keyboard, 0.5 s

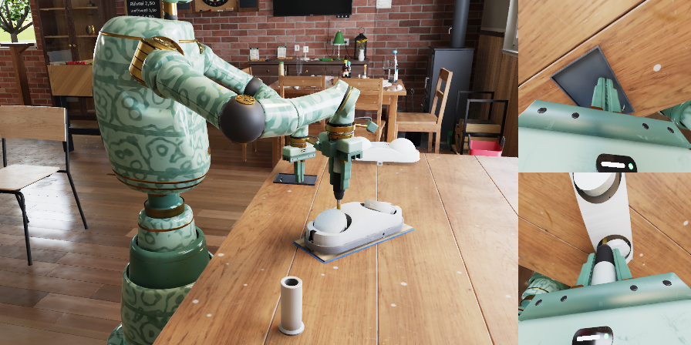R 194 383 1043, 2 100 4, 51 2 -86, 30. L 132 527 1476, 2 100 -3, -83 0 -55, 2. Base. Camera 542, -1 32 95, 100 2 0

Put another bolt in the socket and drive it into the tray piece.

R> x30 L> r24 x2
